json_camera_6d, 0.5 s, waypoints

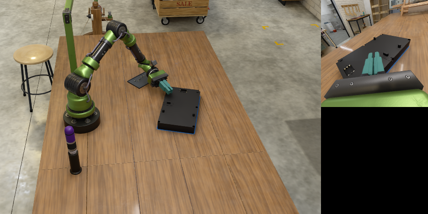R 44 -83 1857, 59 66 -46, -79 35 -51, 6. Camera 1902, 3 -79 -61
{"arm": {"position": [0.044, -0.083, 1.857], "rotation": [0.175, -0.661, -0.730, -0.786, 0.353, -0.508], "gripper": 0.006}}

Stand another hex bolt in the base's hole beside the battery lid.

{"arm": {"position": [0.044, -0.079, 1.860], "rotation": [0.176, -0.658, -0.732, -0.787, 0.352, -0.506], "gripper": 0.000}}
